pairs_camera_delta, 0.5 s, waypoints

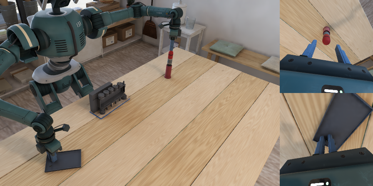R -380 281 991, -4 80 60, 80 39 -46, 12. L 203 -298 1454, -5 81 59, 15 -58 80, 60. Base. Camera 850, 4 -80 -60

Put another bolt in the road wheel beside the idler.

R: position x=+0 y=+2 z=+1 rotation rx=-0.1 ry=-0.1 rz=+0.0 | base forward=+0 left=+0 turn_left=+0.0
